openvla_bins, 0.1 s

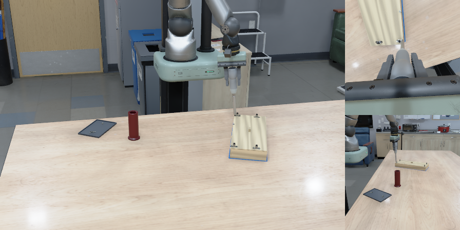R 244 -131 1796, 10 92 37, -98 3 20, 35. Base. Camera 771, 0 -92 -39

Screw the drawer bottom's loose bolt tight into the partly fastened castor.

129 129 127 128 128 128 58 128 128 128
